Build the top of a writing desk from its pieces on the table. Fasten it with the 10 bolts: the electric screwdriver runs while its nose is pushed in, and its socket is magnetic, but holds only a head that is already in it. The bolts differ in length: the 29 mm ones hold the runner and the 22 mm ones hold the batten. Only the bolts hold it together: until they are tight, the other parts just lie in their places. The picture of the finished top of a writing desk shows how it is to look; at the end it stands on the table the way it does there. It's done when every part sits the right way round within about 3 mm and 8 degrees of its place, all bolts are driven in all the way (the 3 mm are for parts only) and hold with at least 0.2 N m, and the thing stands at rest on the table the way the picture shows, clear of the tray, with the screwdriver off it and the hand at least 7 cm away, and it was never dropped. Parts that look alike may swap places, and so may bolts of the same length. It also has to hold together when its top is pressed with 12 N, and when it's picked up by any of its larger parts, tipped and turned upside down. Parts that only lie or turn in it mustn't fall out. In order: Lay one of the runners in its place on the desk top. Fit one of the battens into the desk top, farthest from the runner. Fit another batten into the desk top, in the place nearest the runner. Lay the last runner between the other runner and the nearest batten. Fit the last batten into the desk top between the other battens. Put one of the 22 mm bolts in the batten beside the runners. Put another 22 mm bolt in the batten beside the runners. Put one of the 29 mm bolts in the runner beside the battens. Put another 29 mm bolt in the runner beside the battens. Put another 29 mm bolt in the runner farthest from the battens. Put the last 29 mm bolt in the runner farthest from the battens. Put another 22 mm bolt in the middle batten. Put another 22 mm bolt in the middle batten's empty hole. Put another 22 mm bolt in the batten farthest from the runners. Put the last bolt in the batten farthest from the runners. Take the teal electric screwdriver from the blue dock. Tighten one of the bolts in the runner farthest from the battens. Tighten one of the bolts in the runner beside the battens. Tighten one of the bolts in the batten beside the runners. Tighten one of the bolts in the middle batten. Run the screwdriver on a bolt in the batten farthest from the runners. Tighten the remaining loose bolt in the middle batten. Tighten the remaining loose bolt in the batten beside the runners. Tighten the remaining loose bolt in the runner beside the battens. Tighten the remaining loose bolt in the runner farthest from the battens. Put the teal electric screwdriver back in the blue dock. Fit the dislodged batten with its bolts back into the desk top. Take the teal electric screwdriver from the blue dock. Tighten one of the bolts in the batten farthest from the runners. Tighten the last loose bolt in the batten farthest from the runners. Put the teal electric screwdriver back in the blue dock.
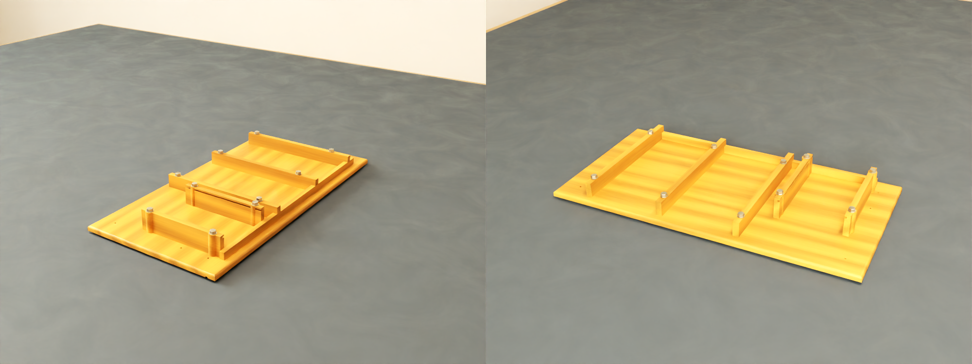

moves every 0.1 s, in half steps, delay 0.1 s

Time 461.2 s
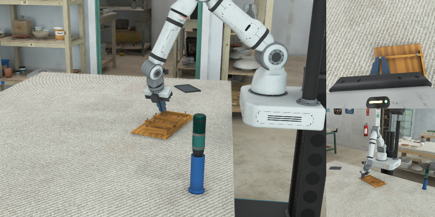C517 R498642688520588544591500459006e535509665

hold
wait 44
R500500500500500500514
R500500500500500500505
hold
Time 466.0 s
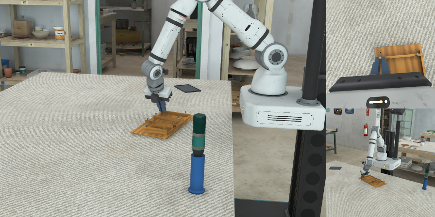C517 R498642688520588544591500459006e535509665

hold
R500498500
R500490500
R502482499
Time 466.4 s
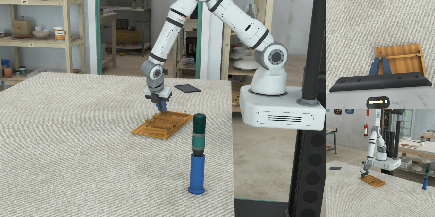C517 R498642688520588544591500459011e535509665

R503480501
R503480501
R500474500
R499464498
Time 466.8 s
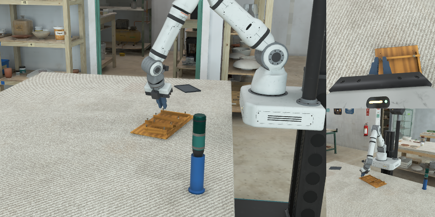C517 R498638688520588544591500459011e537507666

R498448501
R499440503
R501446502
R500462500
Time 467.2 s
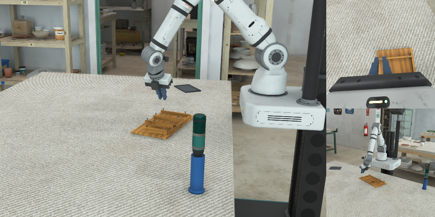C517 R498627688519588544591500459011e543501666

R500480500
hold
hold
hold
hold
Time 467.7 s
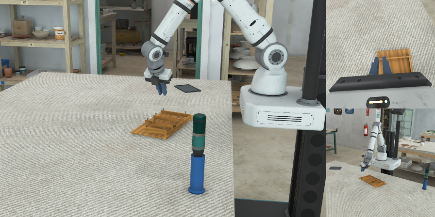C517 R498623688520588544591500459011e546498667

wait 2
R499500498 B500500503
R500500491500498500500 B500500510
R498500480500494500500 B500500522
R498498464500492500500 B500500537
R498498451500490500500 B500501550
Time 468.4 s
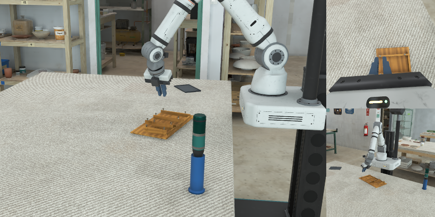C517 R498623682517588545593500464011e546498665

R499500445500488500500 B501502563
R501500444500488500500 B501502574
R505500447500488500500 B501503585
R509500450500490500500 B502504596
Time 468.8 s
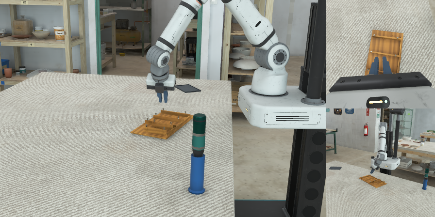C517 R500623651506587548599500488011e551498646

R511500453500490500500 B503506602
R509502458500492500500 B503508604
R509500475 B501508606
R512496484498498501500 B503512606
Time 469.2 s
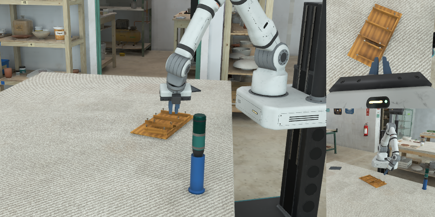C517 R512623616492587548598500517011e562499626

R503502485 B502514602
R502502495 B500513601
R504494507 B503518593
R491504505500504500500 B505522580
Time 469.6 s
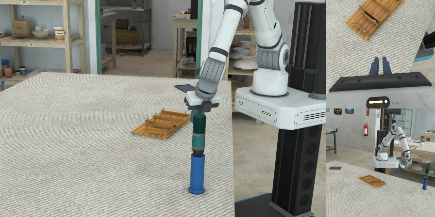C517 R528622592481588544592500539011e572499616

R482506512502508499500 B504518572
R478494530498510501500 B505520568
R475498521500508500500 B506524549
R467506518502510499500 B502521537
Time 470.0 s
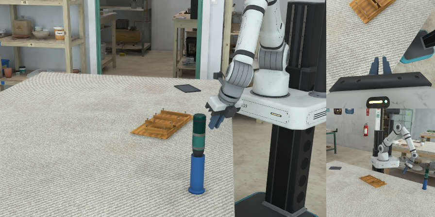C517 R541624575475587541585500553011e583499606

R464496538498512501500 B501522530
R468498529500510500500 B501524519
R474502519502508499500
R474500523500508500500
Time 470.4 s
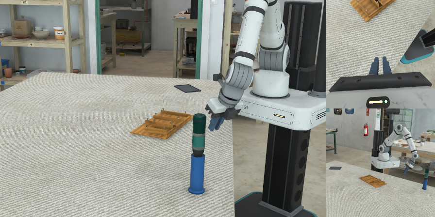C517 R539623576475588542586500552011e582499606

R478498522498508501500
R486500512500506500500
R492500507
R496500505
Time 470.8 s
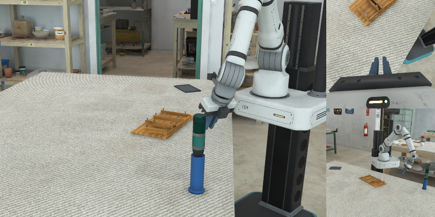C517 R535623580477588542588500547011e579499607

hold
hold
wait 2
B500500500
hold
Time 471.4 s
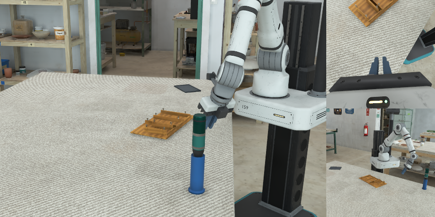C517 R535623580477588542588500547011e578499607

hold
hold
R500496500500500500540
R497490490499498498540
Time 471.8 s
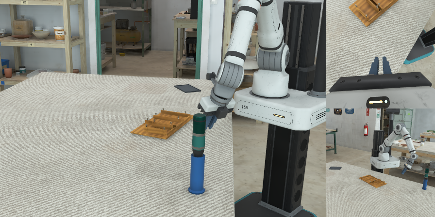C517 R535623580477588542588500548011e579499607

R495478482496496497540
R494460469495492496540
R493444458493488492540
R491432446492484490500
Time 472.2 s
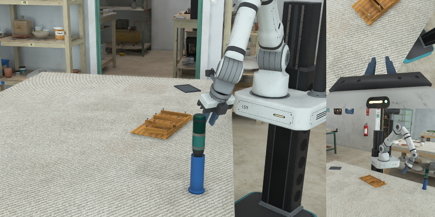C517 R534617575478589539586499551036e580496610

R486424437490482490500
R486424425490480490500
R487426418489480488500
R486430416489478488500
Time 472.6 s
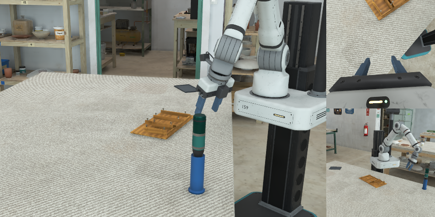C517 R532603563480593531579497561063e582494612

R484434417486478487500
R487442414485476485500
R485450408485474485500
R481462399485474485500
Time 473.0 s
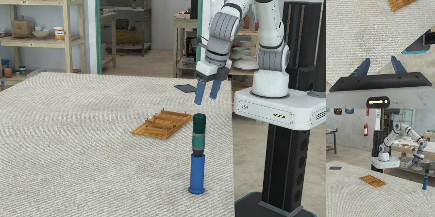C517 R529588542486597517565496576063e579498608

R477472396485474485500
R479488404485474485500
R485502415485476485500
R489510431489480488500
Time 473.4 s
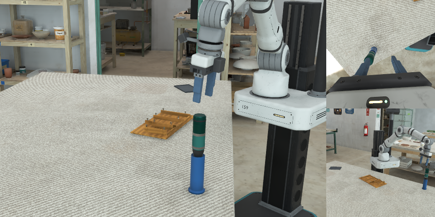C517 R525583523493600507551498586063e575507600

R492512449491486491500
R495512471494492497500
R498508488497496499500
R500506496
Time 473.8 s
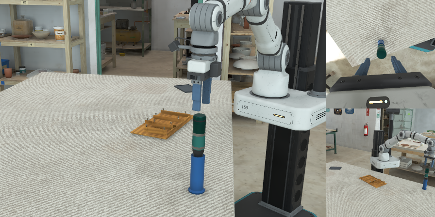C517 R524585511500600500541500591063e570517593

R501502497
hold
hold
hold
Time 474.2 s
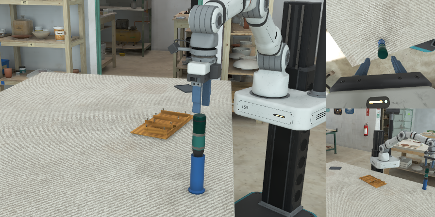C517 R524586510500600500541500591063e570518593

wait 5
R500504504
R499512510
R496522514
R494534515
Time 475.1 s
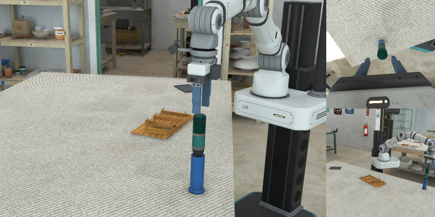C517 R524587511500600500541500591063e570517593

R495550512
R498562508
R498568505
R499566503
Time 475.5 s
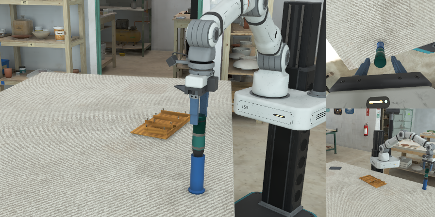C517 R523599514500600500541500591063e569518593

R500554500
R502542499
R502528499
R500518500
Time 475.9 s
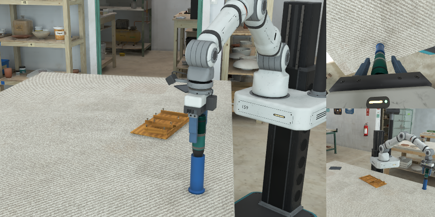C517 R523609514500600500541500591063e568520592

R501510502
R501506502
hold
hold
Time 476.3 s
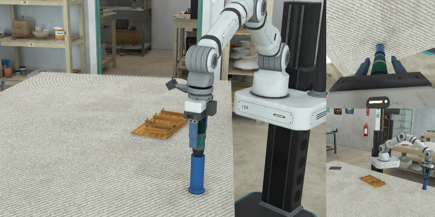C517 R523612514500600500541500591063e568521591

R500500500500500500460
R500500500500500500460
R500500500500500500460
R500500500500500500460
R500500500500500500460
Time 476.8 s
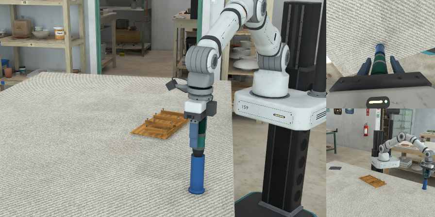C517 R523612514500600500541500591051e568521591

R500498500500500500460
R502500503500500500490
R503500505500500500490
R503500505502500499490
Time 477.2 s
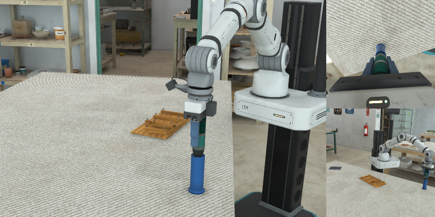C517 R523612513499600499541502591035e568521591

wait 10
R503498505
R503494505
R503482505
R500458504
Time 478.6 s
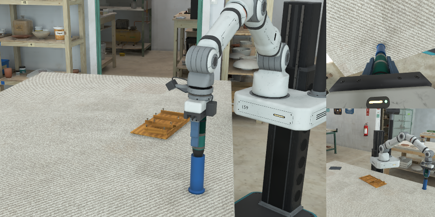C517 R523612513499600499541502591035e568521591

R499432503
R501412502
R504402503
R503400505
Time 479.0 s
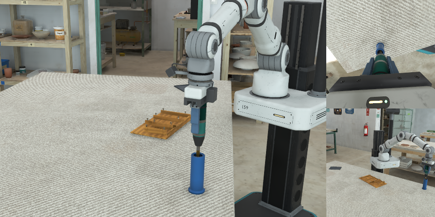C517 R523597514500600500541500591035e570516594

R497408515
R490426531
R483448553
R476472573
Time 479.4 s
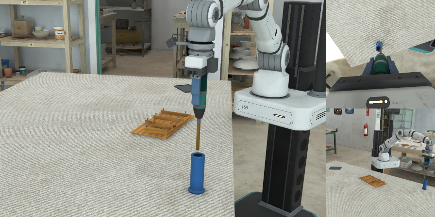C517 R522580519500600499541501591035e571508600

R469488588
R467492598
R467492598
R470492590
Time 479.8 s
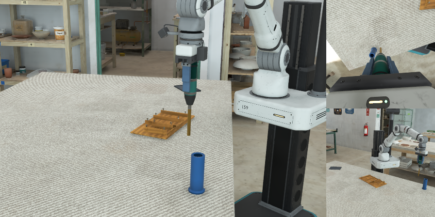C517 R516578535500600499541501591035e571500610

R471492576
R478492556
R486492537
hold
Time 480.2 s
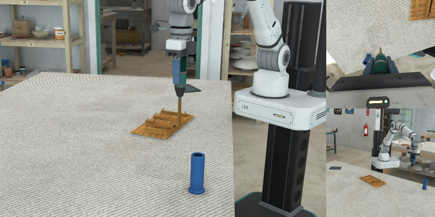C517 R510577551500600499541501591035e571494620

R498496505
hold
hold
hold
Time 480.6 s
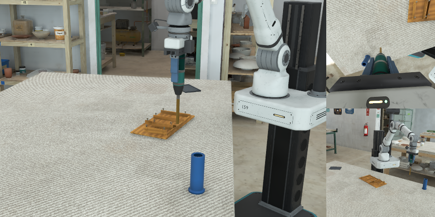C517 R509577553500600500541500591035e571493621

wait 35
R499500503
R497508511
R492518523
R486530540
R482540554
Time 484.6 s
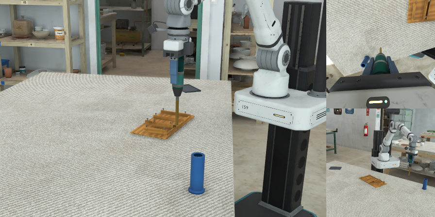C517 R508579555500600500541500591035e570493622

R477546561
R475548562
R474544565
R473538570
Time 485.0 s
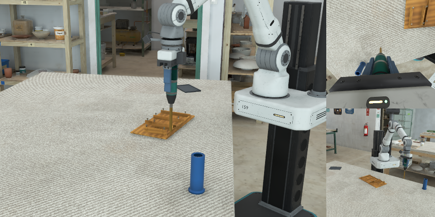C517 R503589567500600499541501591035e568492626

R473524579
R470512585
R468506586
R467506585500500500500
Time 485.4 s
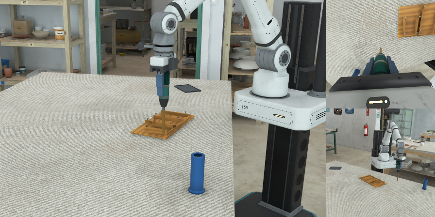C517 R497595584500600499541501591035e565491633

R469506584
R470506583
R468506582
R465508581
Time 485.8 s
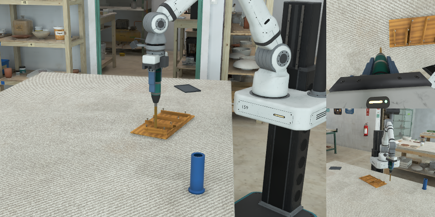C517 R490597601500600499541501591035e562489640

R466510583
R469508581
R473506572
R478504560
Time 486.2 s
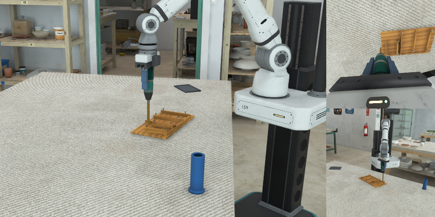C517 R483600619500600499541501591035e559490647

R486502540
R491498521
R497498506
hold
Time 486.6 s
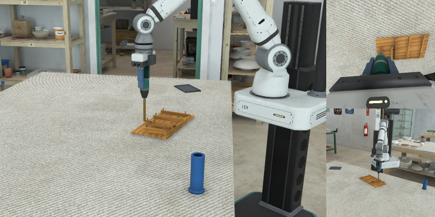C517 R480601628500600499541501591035e556491650

hold
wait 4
R501496502
hold
hold
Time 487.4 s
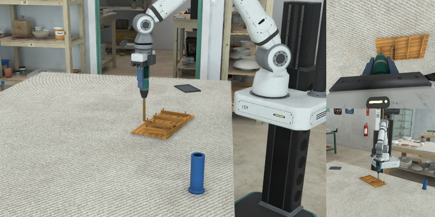C517 R480601628500600499541501591035e556491651

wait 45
R503500498
R506502494
R510502492
R510502492
